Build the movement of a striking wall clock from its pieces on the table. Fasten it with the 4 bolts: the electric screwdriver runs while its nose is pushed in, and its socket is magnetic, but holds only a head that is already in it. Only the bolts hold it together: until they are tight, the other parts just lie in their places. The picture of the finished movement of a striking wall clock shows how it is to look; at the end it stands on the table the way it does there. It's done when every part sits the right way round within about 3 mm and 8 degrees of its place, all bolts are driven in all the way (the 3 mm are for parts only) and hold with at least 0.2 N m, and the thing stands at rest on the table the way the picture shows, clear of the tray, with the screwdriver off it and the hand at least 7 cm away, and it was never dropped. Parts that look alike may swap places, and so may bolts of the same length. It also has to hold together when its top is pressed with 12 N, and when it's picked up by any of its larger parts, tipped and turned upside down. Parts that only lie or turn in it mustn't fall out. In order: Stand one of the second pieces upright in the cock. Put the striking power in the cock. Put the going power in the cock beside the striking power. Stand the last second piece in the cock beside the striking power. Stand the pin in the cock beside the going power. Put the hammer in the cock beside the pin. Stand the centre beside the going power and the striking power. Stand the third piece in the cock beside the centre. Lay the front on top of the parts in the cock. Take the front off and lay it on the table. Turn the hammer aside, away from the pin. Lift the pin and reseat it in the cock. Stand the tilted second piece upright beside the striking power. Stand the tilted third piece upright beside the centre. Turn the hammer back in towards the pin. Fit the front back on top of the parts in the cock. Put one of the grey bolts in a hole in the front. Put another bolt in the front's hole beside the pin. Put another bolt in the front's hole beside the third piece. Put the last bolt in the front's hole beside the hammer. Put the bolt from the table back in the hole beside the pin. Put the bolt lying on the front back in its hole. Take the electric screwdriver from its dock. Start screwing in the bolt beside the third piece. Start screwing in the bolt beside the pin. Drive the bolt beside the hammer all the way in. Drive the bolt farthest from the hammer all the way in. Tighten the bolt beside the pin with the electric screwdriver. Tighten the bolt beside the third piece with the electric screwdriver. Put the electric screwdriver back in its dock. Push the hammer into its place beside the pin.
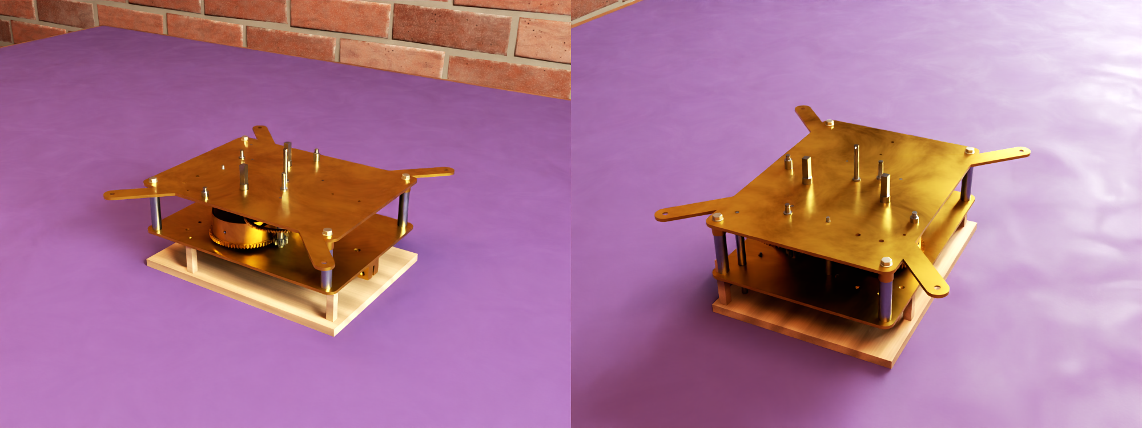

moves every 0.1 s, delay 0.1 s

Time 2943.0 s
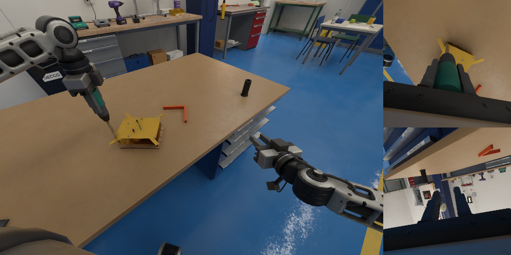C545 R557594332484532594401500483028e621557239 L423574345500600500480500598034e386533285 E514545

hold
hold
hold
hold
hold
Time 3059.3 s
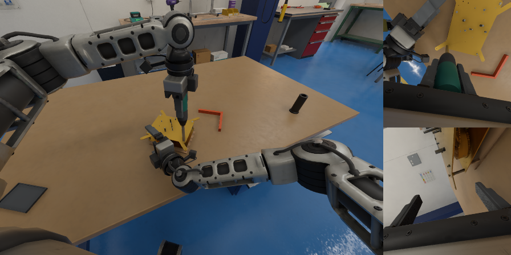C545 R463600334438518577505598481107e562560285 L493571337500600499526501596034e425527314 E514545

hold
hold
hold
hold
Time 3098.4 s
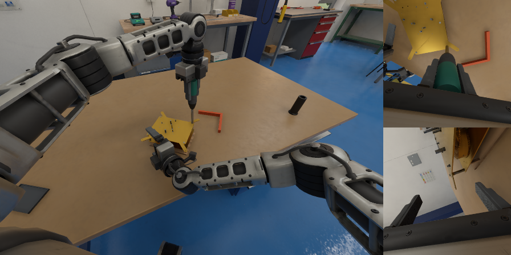C545 R463602334438518577505598481107e562562284 L501574364500600500565500576034e447529318 E514545

L499507500
hold
L500507501
hold
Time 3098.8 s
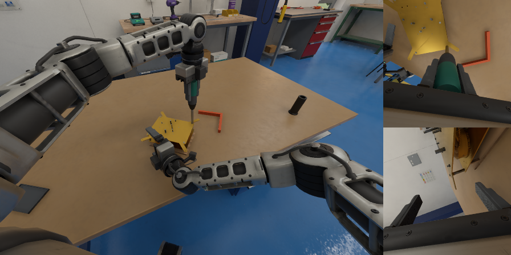C545 R463602334438518577505598481107e562562284 L501575364500600500565500576034e446529318 E514545

L500507500
hold
L499508501
hold
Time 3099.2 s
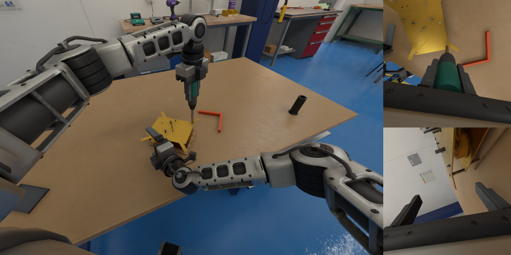C545 R463602334438518577505598481107e562562284 L501575364500600500565500576034e446530318 E514545

hold
L500508500
hold
L500509500
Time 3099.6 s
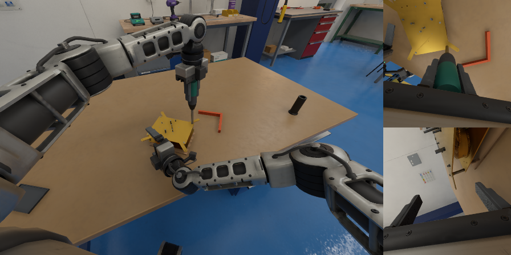C545 R463602334438518577505598481107e562562284 L501575364500600500565500576034e446530318 E514545

hold
hold
hold
hold
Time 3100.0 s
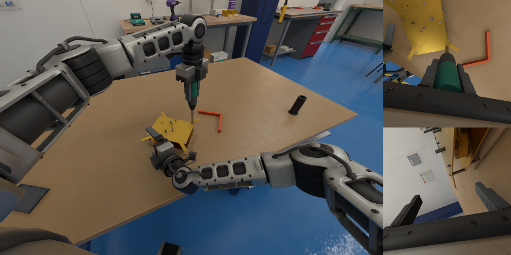C545 R463602334438518577505598481107e562562284 L501575364500600500565500576034e446530318 E514545

hold
L499510501
hold
hold
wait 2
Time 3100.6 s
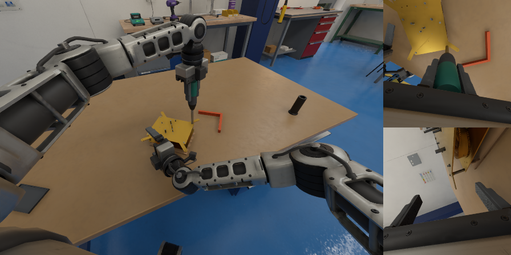C545 R463602334438518577505598481107e562562284 L501575364500600500565500576034e446530318 E514545

hold
L500509501
hold
hold
hold
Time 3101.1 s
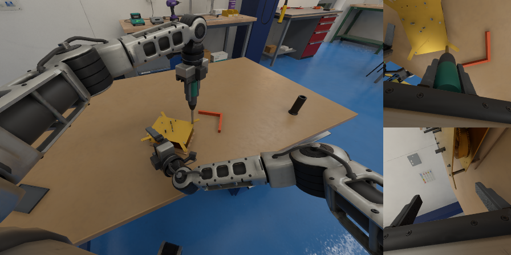C545 R463602334438518577505598481107e562562284 L501575364500600500565500576034e447530318 E514545

Le518557494
hold
hold
hold
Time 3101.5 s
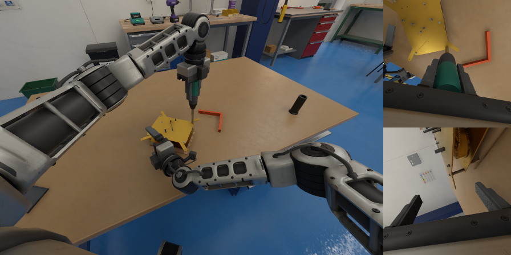C545 R463601334438518577505598481107e562562284 L501574364499600500566501576034e451539317 E514545

hold
hold
hold
hold
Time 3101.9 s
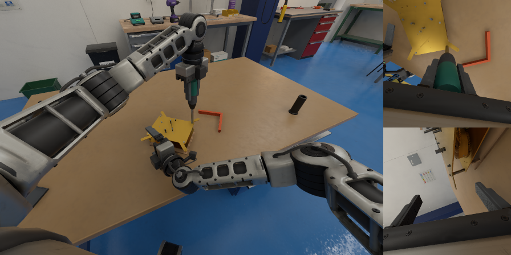C545 R463601334438518577505598481107e562562284 L501574364500600500565500576034e452542317 E514545

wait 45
L500507500
L500503500e497498500
L499500500
L499498500e496495501
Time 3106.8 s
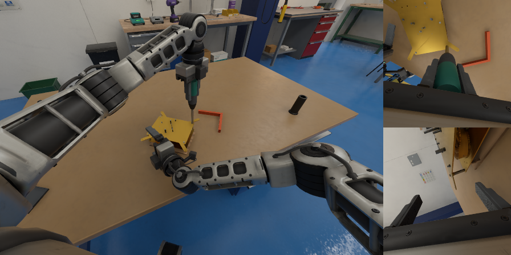C545 R463602334439518577505598481107e562563284 L501574364500600500565500576034e451542317 E514545

L499497500
L499493501e498491501
L497487502
L494483504e498484502
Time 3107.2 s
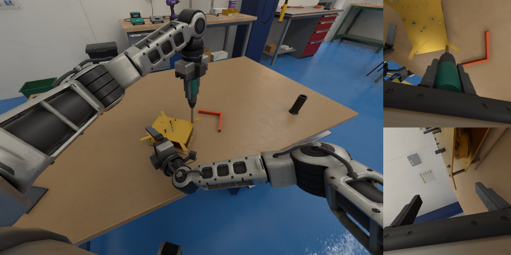C545 R463602333438518577505598481107e562562284 L500572364500600500565500576034e450539317 E514545

L491486510
L485488518
L483490522
L482491523
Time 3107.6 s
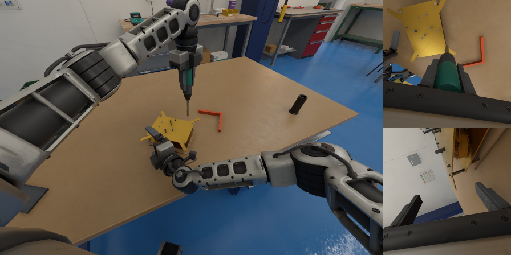C545 R463602333438518577505598481107e562562284 L495566370500600500565500576034e450533318 E514545

L482491522
L482491522
L488493515
hold
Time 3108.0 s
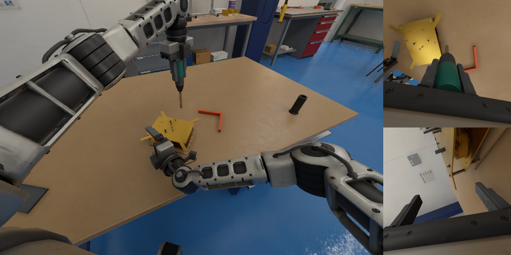C545 R463602333439518577505598481107e562562284 L488563379500600499565500576034e455526317 E514545

hold
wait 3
L500499500
hold
hold
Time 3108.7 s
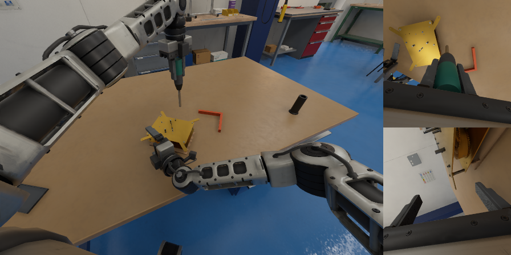C545 R463602333438518577505598481107e562562284 L487562380500600500565500576034e456524317 E514545

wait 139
R501499499 L494500498
R503497498501500499500 L482501494
R505495497502499498500 L469502491
R506493496504499498500 L462502489
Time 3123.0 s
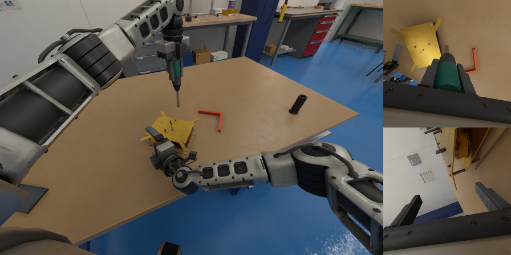C545 R463601333439518577505598481107e563562284 L484563379500600500565500576034e450527318 E514545

R507491496506498497500 L461502488e454511495
R506490495507498496500 L462502489e457504493
R507489495507498497500e507490501 L463502489
R508487496506497498500 L463500490
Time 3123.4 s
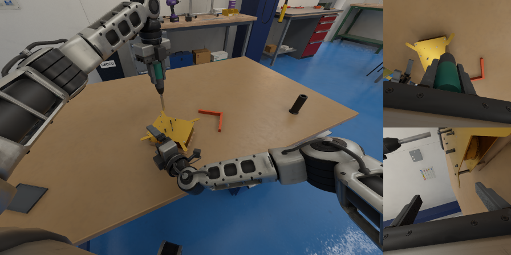C545 R466596331437515577510599489107e566558285 L467563374500600500565500576034e431531316 E514545

R508485498506497498500 L462500489e465498487
R509487500505498499500e512493501 L461504488
R508485503504497500500 L461503488e467501484
R509485505504497501500 L461503489
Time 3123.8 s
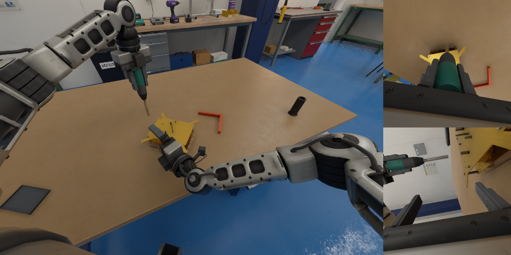C545 R470593330435510575513599499107e571556285 L451567369500600500565500576034e415534310 E514545

R509482508504497501500 L461499490
R511486510504497500500 L460502489
R512487513506496499500 L462502489
R513489515508496497500 L467502490
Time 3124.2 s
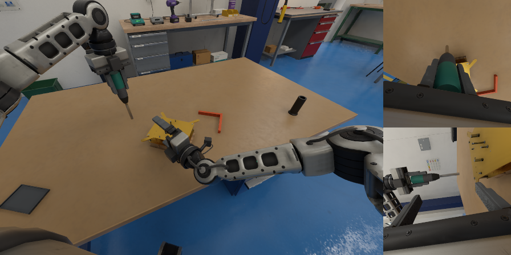C545 R474586334431505572512599505107e576551285 L433568365500600500565500576034e402534303 E514545

R513491516509496494500 L477500492
R513494515511496491500 L489499496
R513496515513496490500
R512497513513497490500
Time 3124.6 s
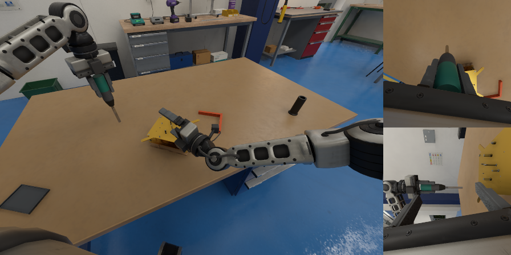C545 R480582340427501568520596520107e581547285 L423569361500600500565500576034e396535297 E514545

R511498511513497490500
R511501509513497490500
R511503510513498489500
R510503511514498489500
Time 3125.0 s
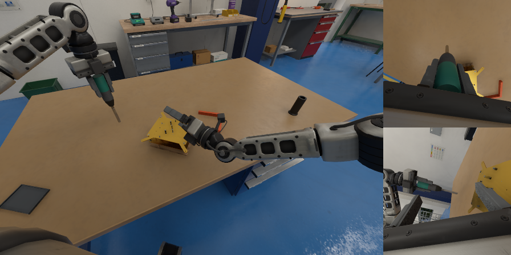C545 R485582345424500565533586539107e583544285 L423569361500600500565500576034e396535297 E514545

R509503511514498490500
R509503510513498490500
R509504508513498490500
R508505508513498490500
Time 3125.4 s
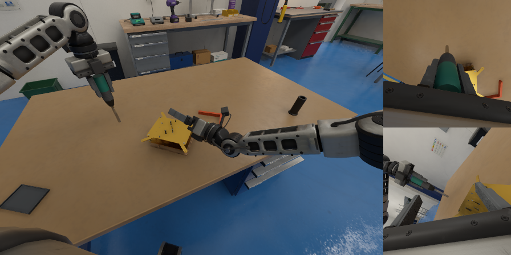C545 R489583350422499562544569557107e582542285 L423569361500600500565500576034e396535297 E514545

R507506508513498490500
R507507509513498490500
R506507509513498490500e497505501
R506508508514498490500e499510499
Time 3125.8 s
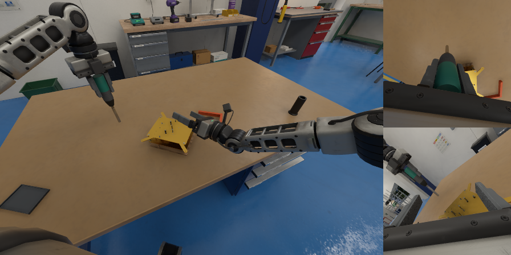C545 R492586354419499559551549571107e581542286 L423569361500600500565500576034e396535297 E514545

R504509508514498490500e498512498
R502509509513498490500e496512499
R499510509513498490500 Le499498499
R496512509513498491500e489515500
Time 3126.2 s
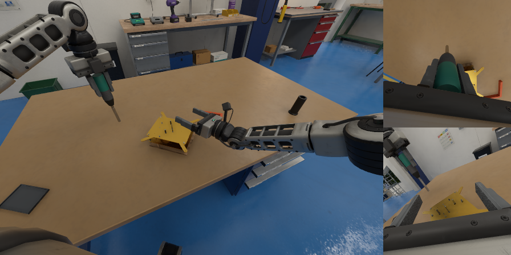C545 R494589358417499556554525580107e580546286 L423568361500600500565500576034e396534298 E514545

R493512508512498492500e488518499
R492513507509498494500
R490510507506499496500
R489508506503500497500
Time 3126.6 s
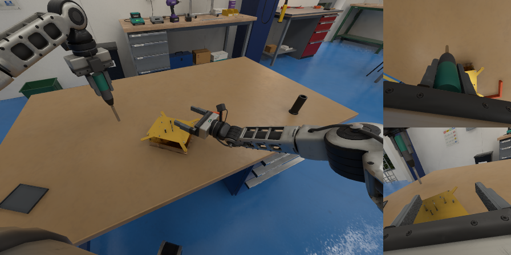C545 R491594361415500553553504585107e574551286 L423568361500600500565500576034e396533297 E514545

R491506504
R496503502
hold
hold
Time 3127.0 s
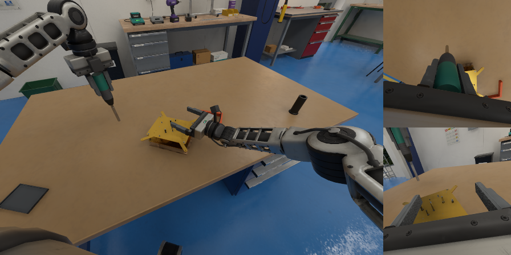C545 R488597363415500553553500585107e568554286 L423568361500600500565500576034e396533297 E514545

hold
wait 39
R499500501
R497501502
R495502502
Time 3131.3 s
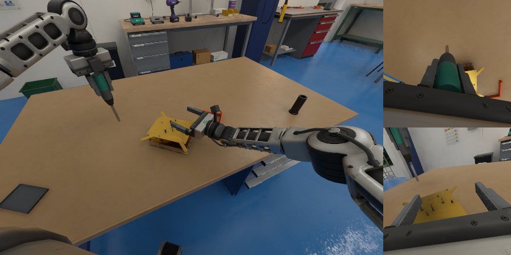C545 R488596364415500553553500585107e568554286 L423568361500600500565500576034e396533297 E514545

R493502503
R494502503
R494502502
R496502501
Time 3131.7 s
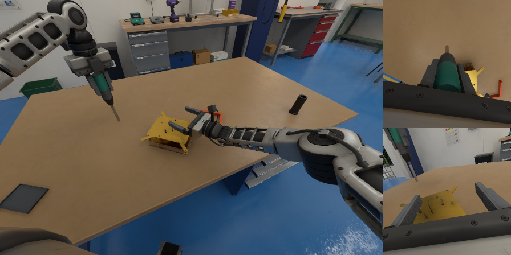C545 R485597365415500553553500585107e564555287 L423568361500600500565500576034e396533297 E514545

hold
hold
hold
hold
hold
hold
hold
R500500500
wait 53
R502500498
R504499496
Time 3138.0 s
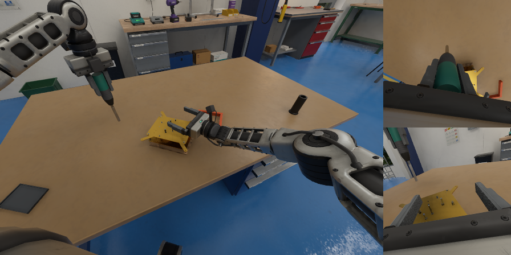C545 R484598365415501553553500585107e563556286 L423568361500600500565500576034e396533297 E514545

R505499495
R506499494
R507498493
R509498494
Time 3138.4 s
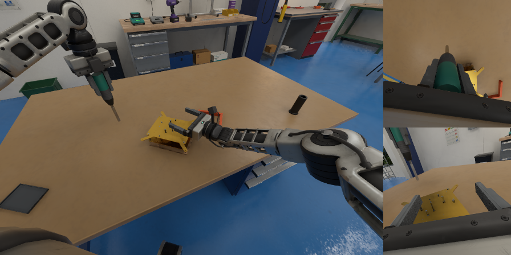C545 R486598363415501553553500585107e567555286 L423568361500600500565500576034e396533297 E514545

R511498494
R512497494499499501500
R514496494496499503500
R515497493493499505500
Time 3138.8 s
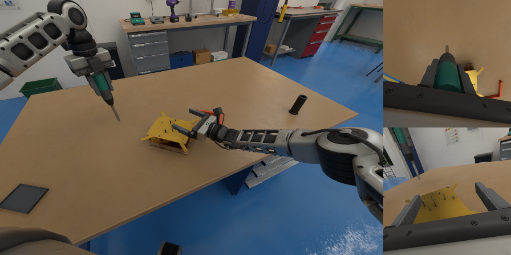C545 R491597360415500553553501585107e573553285 L423568361500600500565500576034e396533297 E514545

R516497493491500506500
R516497493490499506492
R516497492489499506500
R516499491488499507485
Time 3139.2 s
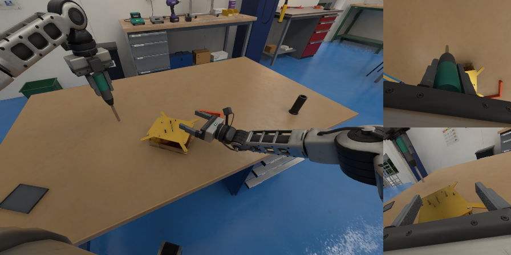C545 R497595357415500552552516584105e580551284 L423568361500600500565500576034e396533297 E514545

R515501490487499508500
R513502489487499508490
R510503487487499508500
R509506485487499508491
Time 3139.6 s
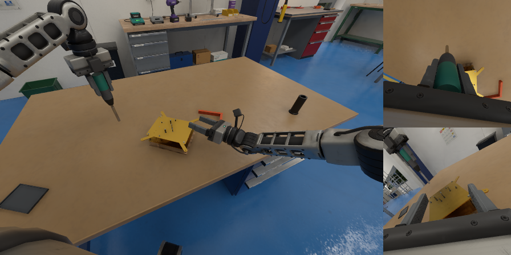C545 R504595353414501551548538579080e586548282 L423568361500600500565500576034e396533297 E514545

R507509483487499507500
R504511482487499507491
R501510483488499508500
R498510485489499507500
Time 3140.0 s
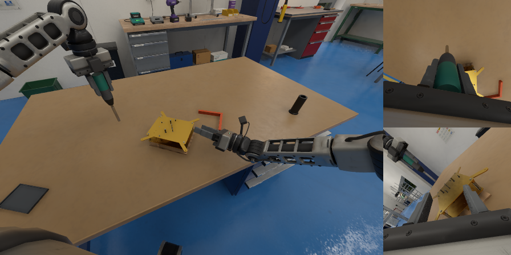C545 R507599346414501550541558570062e590549280 L423568361500600500565500576034e396533297 E514545

R496509488489499506500
R495508491490499506500
R493507495492499505500
R492506499495500503500
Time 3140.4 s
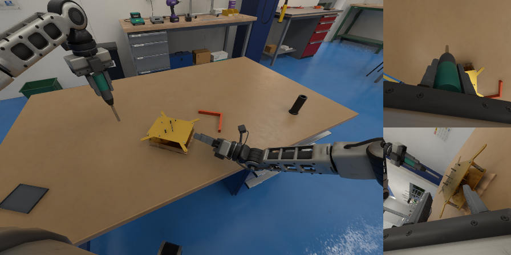C545 R505603341413500549534573560062e591552279 L423568361500600500565500576034e396533297 E514545

R491504501
R491503504
R492501506500500500500
R492500506
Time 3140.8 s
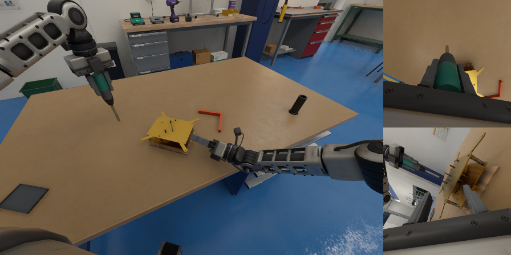C545 R502605341413500549532576556062e587554280 L423568361500600500565500576034e396533298 E514545

R494500506
R495500505
hold
hold
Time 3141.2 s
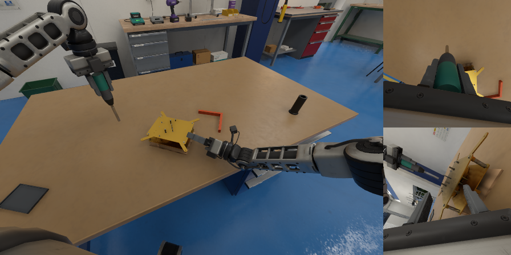C545 R499605344413500549531576556062e584555281 L423568361500600500565500576034e396533297 E514545

R500500500
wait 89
R499500500
R497499501500499500500
R496499501
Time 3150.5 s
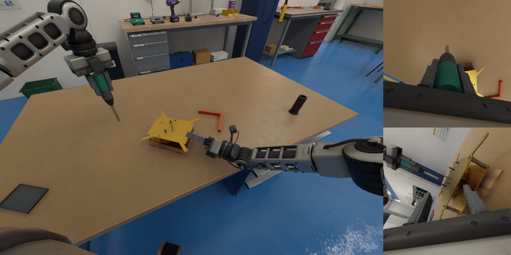C545 R499605344413500549532576556062e584555281 L423568361500600500565500576034e396533297 E514545

R496498502
R495499503
R493499504
R492499504
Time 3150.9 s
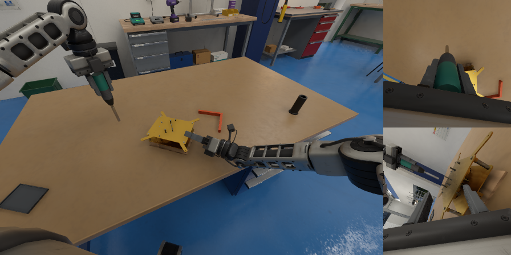C545 R497605345412500548531576557062e582555282 L423568361500600500565500576034e396533297 E514545

R492499504
R492499504
R492500504
R492500504
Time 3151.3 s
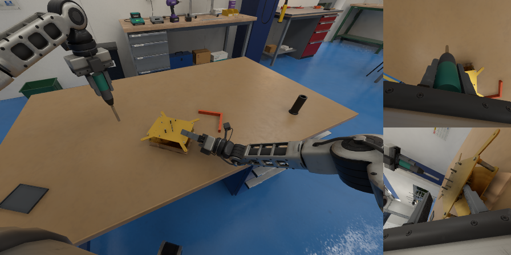C545 R493604347412500548531577556062e579555283 L423568361500600500565500576034e396533297 E514545

R493500504
R495500503
R496500502
R497500502
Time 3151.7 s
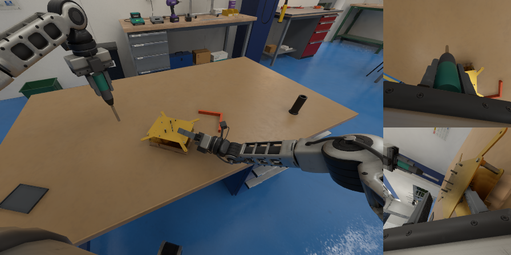C545 R490604348412500548531576557062e576556284 L423568361500600500565500576034e396533297 E514545

R499500501
hold
hold
hold
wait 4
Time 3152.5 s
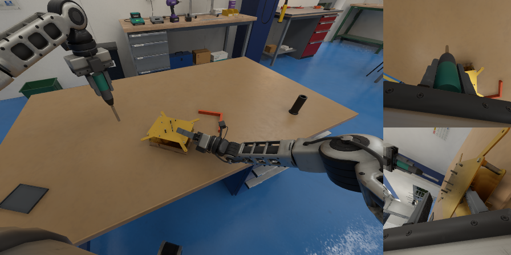C545 R489604349412500548531576556062e575556284 L423568361500600500565500576034e396533297 E514545

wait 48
R499500500
R498500501
R498500501
R498500500
R498500500
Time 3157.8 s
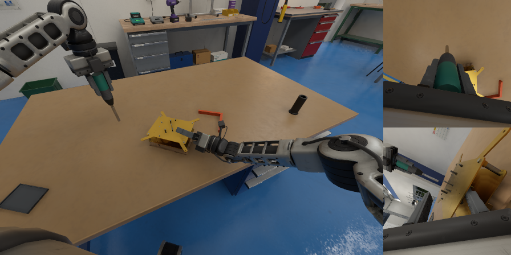C545 R489604349412500548531576556062e574556284 L423568361500600500565500576034e396533297 E514545

R498500501
R498500501
hold
hold
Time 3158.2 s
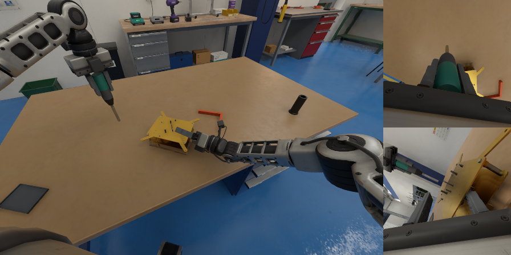C545 R488604350412500548531576557062e574557284 L423568361500600500565500576034e396533298 E514545

hold
hold
hold
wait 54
R499501501
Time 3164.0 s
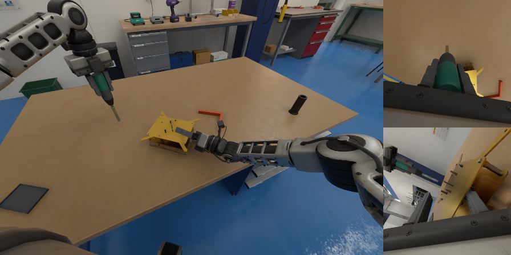C545 R488604350412500548531576556062e574557284 L423568361500600500565500576034e396533298 E514545

hold
R499501501
R499500501
R499500501
